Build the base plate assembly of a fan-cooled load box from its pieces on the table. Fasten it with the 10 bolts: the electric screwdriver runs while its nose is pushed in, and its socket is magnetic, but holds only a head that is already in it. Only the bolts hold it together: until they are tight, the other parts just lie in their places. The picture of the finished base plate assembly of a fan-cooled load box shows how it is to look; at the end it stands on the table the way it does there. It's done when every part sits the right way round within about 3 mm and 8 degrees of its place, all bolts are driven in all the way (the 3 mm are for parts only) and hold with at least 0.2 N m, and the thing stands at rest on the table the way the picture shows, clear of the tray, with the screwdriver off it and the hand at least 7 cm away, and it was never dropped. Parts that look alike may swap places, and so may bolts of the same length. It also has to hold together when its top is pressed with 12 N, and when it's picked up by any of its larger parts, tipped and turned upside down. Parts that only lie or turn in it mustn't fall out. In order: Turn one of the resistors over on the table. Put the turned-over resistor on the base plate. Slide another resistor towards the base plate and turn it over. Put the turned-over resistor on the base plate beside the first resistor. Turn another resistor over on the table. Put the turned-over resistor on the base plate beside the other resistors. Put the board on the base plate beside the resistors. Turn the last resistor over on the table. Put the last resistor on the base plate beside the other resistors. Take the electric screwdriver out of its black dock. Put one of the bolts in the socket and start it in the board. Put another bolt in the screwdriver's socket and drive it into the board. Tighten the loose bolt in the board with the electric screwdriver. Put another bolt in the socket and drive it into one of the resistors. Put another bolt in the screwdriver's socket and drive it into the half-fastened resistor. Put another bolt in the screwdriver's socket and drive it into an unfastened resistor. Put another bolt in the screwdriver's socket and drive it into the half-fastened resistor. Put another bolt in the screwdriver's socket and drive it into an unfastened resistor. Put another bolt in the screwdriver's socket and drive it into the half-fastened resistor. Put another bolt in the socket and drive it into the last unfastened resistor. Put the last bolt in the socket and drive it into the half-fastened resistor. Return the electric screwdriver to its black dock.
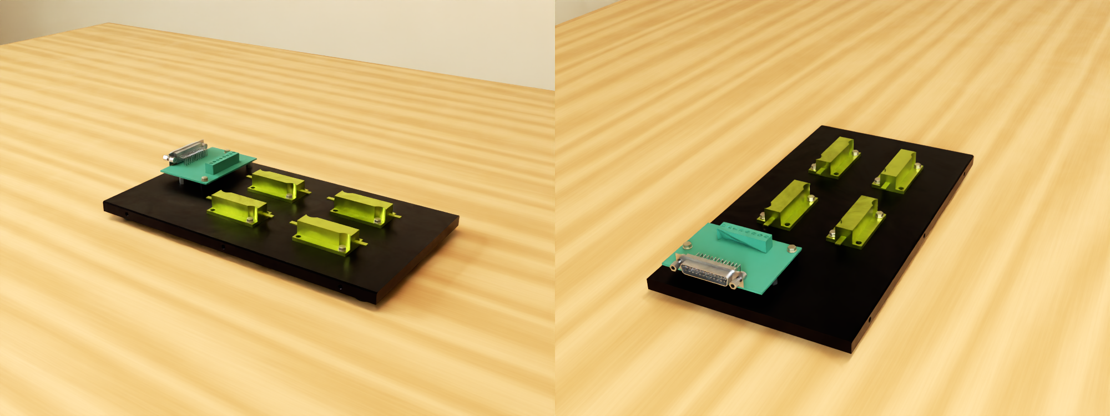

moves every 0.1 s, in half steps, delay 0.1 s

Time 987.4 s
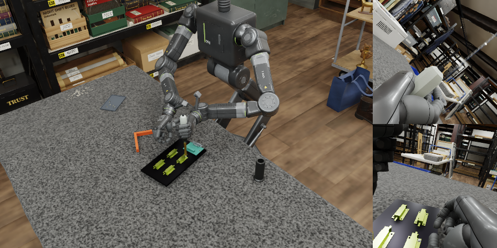C538 R463771564511582444430467437001t518535607i518560608m506543574r490540566l478539560e461736685 L472735547407494463463514592000t535435602i520460565m505462565r491465561l478467558e582734582

hold
Lr499492495
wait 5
Li500494493r498492494
hold
hold
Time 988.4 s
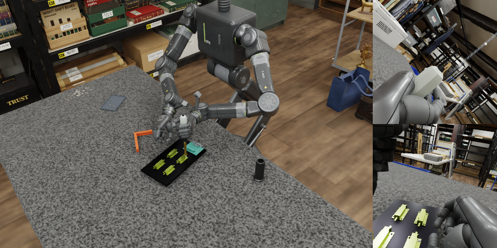C538 R463771564511582444430467437001t518535607i518560608m506543574r490540566l478539560e461736685 L472735547407494463463514592000t535435602i520460565m505462565r490465561l478467558e582734582

hold
hold
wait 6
L503498504i501494493
L502500502r499492495
L502502502
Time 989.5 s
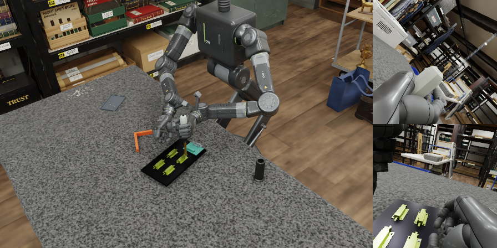C538 R463771564511582444430467437001t518535607i518560608m506543574r490540566l478539560e461736685 L472735547407494463463514592000t535435602i520460565m505462565r490465561l478467558e582734582

L502502502
L503502504
L503502504
L502502502
L502502502e499496496
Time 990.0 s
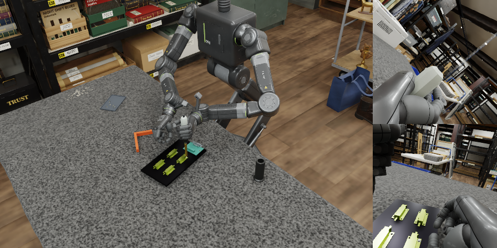C538 R463771564511582444430467437001t518535607i518560608m506543574r490540566l478539560e461736685 L472737547407494463463514592000t535435602i521460565m505462565r490465561l478467558e582735582

Lr500492494
R500496502 L502500502
hold
L503500504
Li500493493
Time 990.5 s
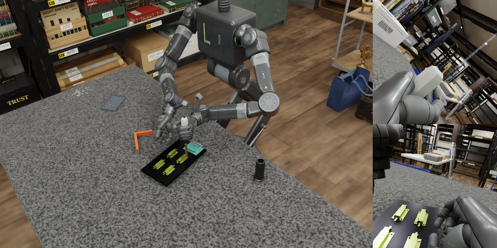C538 R463771564511582444430467437001t518535607i518560608m506543574r490540566l478539560e461736685 L473737547407494463463514592000t535435602i521460565m505462565r491465561l478467558e582734582

L500500502
Lr498492495
L498500502
hold
hold
Lr499492494
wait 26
Lm500491495
hold
hold
hold
hold
hold
Lr499492495
hold
hold
hold
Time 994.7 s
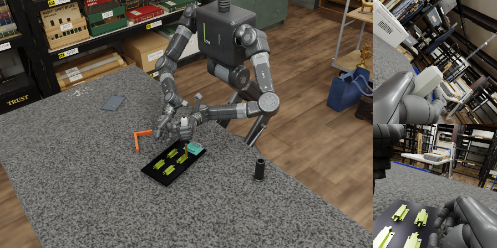C538 R463771564511582444430467437001t518535607i518560608m506543574r490540566l478539560e461736685 L472737547407495463463514592000t535435602i520460565m505461565r490465561l478467558e582734582

Lm499492495
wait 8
Lr498492494
hold
hold
hold
Lr499492494
hold
hold
hold
hold
hold
Lm500492494
hold
hold
hold
hold
Li500493494r499492495
Lm500492495
hold
hold
hold
hold
hold
Lr500492494
Li501494493
hold
hold
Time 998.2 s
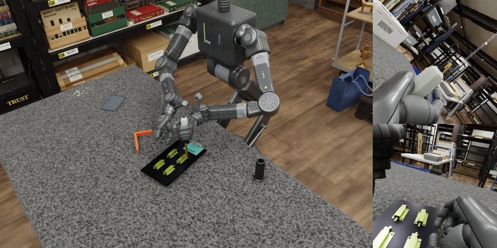C538 R463771564511582444430467437001t518535607i518560608m506543574r490540566l478539560e461736685 L472737547407495463463514592000t535435602i520460565m506462565r491465561l478467558e582734582

hold
Lr498492494
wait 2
L498500502
hold
L499500504
L497500505i500494493
L497500507
L497500507m499491495r499492495
L497498507
L499498506
L503498504
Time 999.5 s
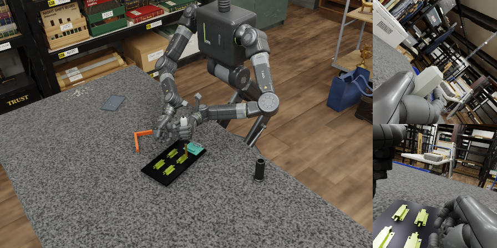C538 R464771564511582444430467437001t518535607i518560608m506543574r490540566l478539560e461736685 L472738547407495463463514592000t535435602i520460565m505461565r491465561l478467558e582735582

L504498501
hold
hold
hold
hold
hold
hold
hold
Li500493493
hold
Lm500492495
hold
hold
Lr499492494
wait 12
Lr498492494
hold
hold
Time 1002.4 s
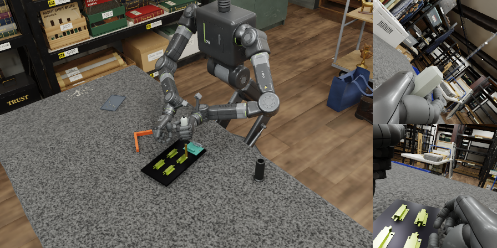C538 R463771564511582444430467437001t518535607i518560608m506543574r490540566l478539560e461736685 L472737547407495463463514592000t535435602i521460565m505462565r490465561l478467558e582734582

hold
hold
hold
hold
Lr499492494
hold
hold
hold
hold
Li501493494
Lr499492495
Lm499492494
hold
hold
hold
hold
Li500494493m500492495
hold
hold
hold
hold
hold
hold
hold
hold
Lr500492494
hold
hold
Ll501493491
hold
Lr498492494
hold
Ll500493491
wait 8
Lr499492495
Ll500493492
hold
hold
hold
hold
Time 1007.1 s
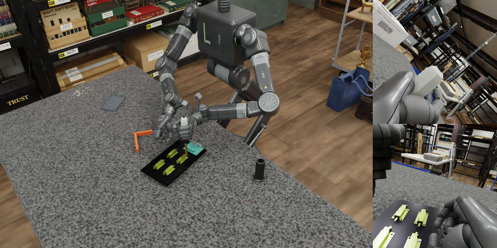C538 R463771564511582444430467437001t518535607i518560608m506543574r490540566l478539560e461736685 L472737547407495463463514592000t535435602i520460565m505461565r491465561l478467559e582734582

hold
hold
Ll499494491
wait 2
Ll500493491
L498498502r499492494
hold
L499500504l500493491
L499500506
hold
L497498507
hold
L499498504
L502498502l501493490
L504498499
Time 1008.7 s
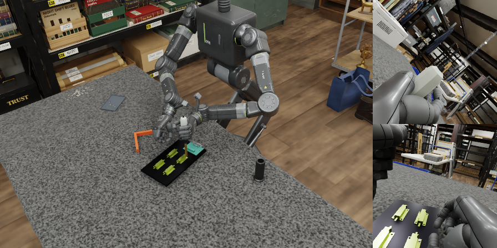C538 R464771564511582444430467437001t518535607i518560608m506543574r490540566l478539560e461736685 L472738547407495463463514592000t535435602i520460565m505461565r491465561l478467558e582735582

hold
hold
L500500502m500491495
Ll500493491
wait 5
L500494502
L500490502
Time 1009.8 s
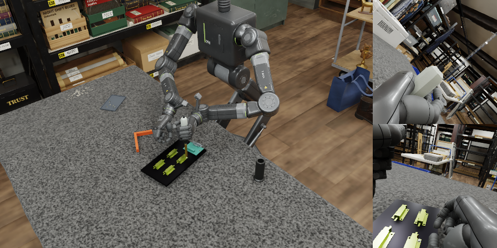C538 R463771564511582444430467437001t518535607i518560608m506543574r490540566l478539560e461736685 L472738547407495463463514592000t535435602i520460565m506461565r491465561l478467558e582735582

L502486502r498492494
L502482502
hold
L501490504l500493491
hold
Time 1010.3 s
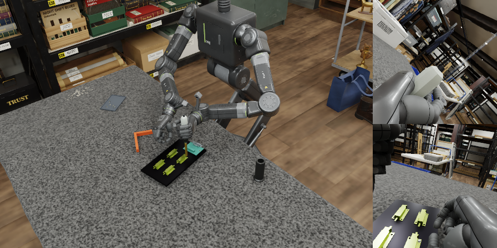C538 R463771564511582444430467437001t518535607i518560608m506543574r490540566l478539560e461736685 L472736547407494463463514592000t535435602i520460565m506461565r490465561l478467558e582734582

hold
hold
Lr499492495
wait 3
Ll500493492
Lm499492495
Li501494493
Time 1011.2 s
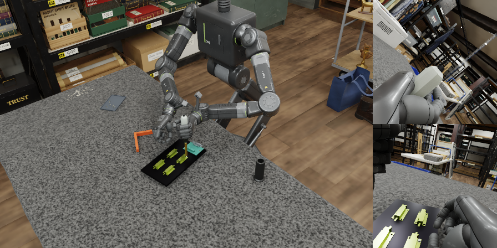C538 R463771564511582444430467437001t518535607i518560608m506543574r490540566l478539560e461736685 L472735547407494463463514592000t535435602i520460565m506461565r490465561l478467558e582734582

hold
Lr500492494
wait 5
Ll500494491
Lr498492494
hold
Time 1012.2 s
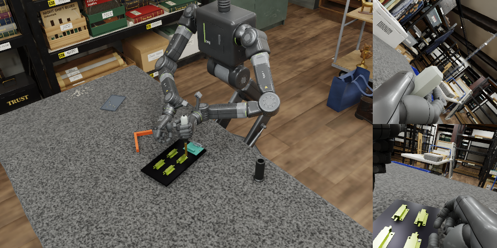C538 R463771564511582444430467437001t518535607i518560608m506543574r490540566l478539560e461736685 L472736547407494463463514592000t535435602i521460565m505461565r491465561l478467558e582734582

Li500493493
hold
Lm500492495
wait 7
Ll501493491
Lr499492495
hold
hold
hold
hold
hold
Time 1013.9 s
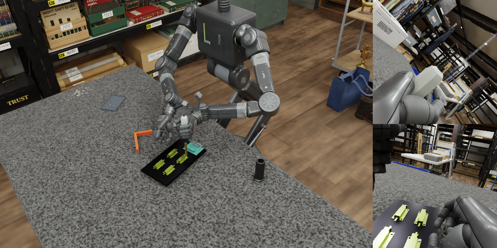C538 R463771564511582444430467437001t518535607i518560608m506543574r490540566l478539560e461736685 L472736547407494463463514592000t535435602i520460565m505461565r490465561l478467558e582734582

hold
hold
hold
Ll500494491
Lr500492494
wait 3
Lr499492494
hold
Lm500492495
Lr498492494
hold
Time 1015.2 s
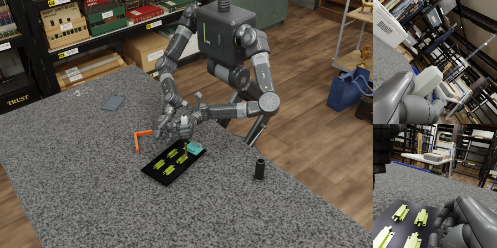C538 R463771564511582444430467437001t518535607i518560608m506543574r490540566l478539560e461736685 L472736547407494463463514592000t535435602i520460565m505461565r491465561l478467558e582734582

Ll500493491
Li500493494
Lr499492495
hold
hold
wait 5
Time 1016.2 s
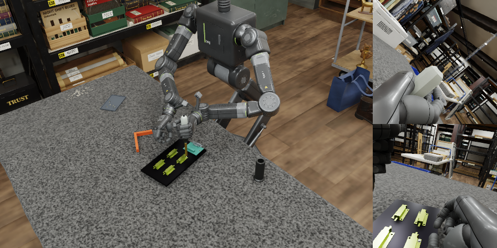C538 R463771564511582444430467437001t518535607i518560608m506543574r490540566l478539560e461736685 L472736547407494463463514592000t535435602i520460565m506461565r490465561l478467558e582734582

Li501494493
Ll501493491
hold
hold
hold
hold
Lr499492494
hold
Ll500493491
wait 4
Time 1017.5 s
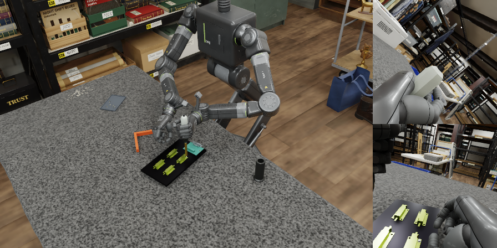C538 R463771564511582444430467437001t518535607i518560608m506543574r490540566l478539560e461736685 L472736547407494463463514592000t535435602i520460565m505461565r491465561l478467558e582734582

Lm499492495
hold
Li500493493
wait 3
L499498504
L499500504
L499502504m500492495
L500502502
hold
L501500504
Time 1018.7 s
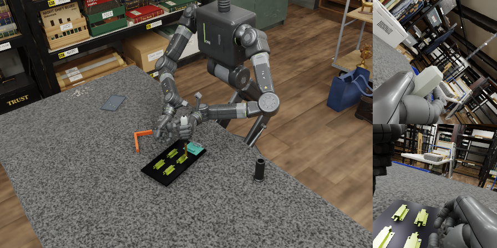C538 R463771564511582444430467437001t518535607i518560608m506543574r490540566l478539560e461736685 L472736547407494463463514592000t535435602i520460565m505461565r491465561l478467558e582735582

L501502504
Lr499492495
L502500502
Ll500493491
L505500503
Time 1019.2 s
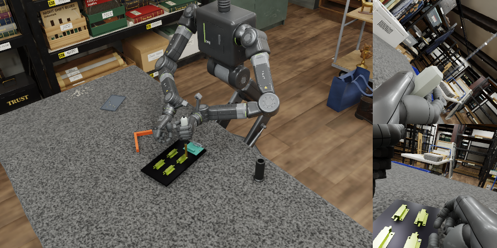C538 R463771564511582444430467437001t518535607i518560608m506543574r490540566l478539560e461736685 L472737547407494463463514592000t535435602i520460565m505461565r491465561l478467558e582735582

hold
L500500502
L496500503
hold
R500498502
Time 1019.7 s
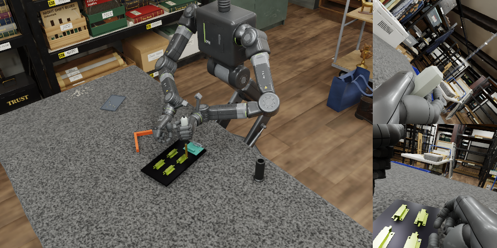C538 R464771564511582444430467437001t518535607i518560608m506543574r490540566l478539560e461736685 L472737547407494463463514592000t535435602i520460565m505461565r491465561l478467558e582735582

hold
hold
hold
hold
hold
hold
hold
hold
Lr498492494
hold
hold
hold
hold
Lr499492494
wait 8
Ll499493492
hold
Lr499492495
L500500502i501494493
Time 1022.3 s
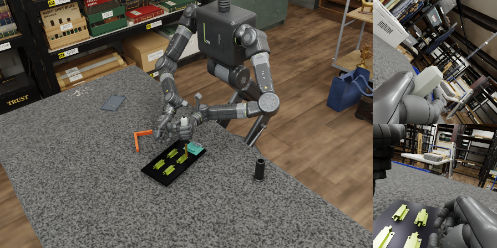C538 R464771564511582444430467437001t518535607i518560608m506543574r490540566l478539560e461736685 L472738547407495463463514592000t535435602i520460565m505461565r490465561l477467558e582735582

Ll500493491
hold
hold
Ll500493491
hold
hold
hold
hold
Ll501493491
Lr500492494
hold
hold
Li500493493
Ll500494491
Lr498492494
hold
hold
hold
hold
Ll500494491
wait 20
Ll501493491
hold
Lr499492495
Li500493493
hold
hold
hold
Ll500494491
hold
hold
hold
hold
hold
hold
L499500504
hold
L497500505
L497498507
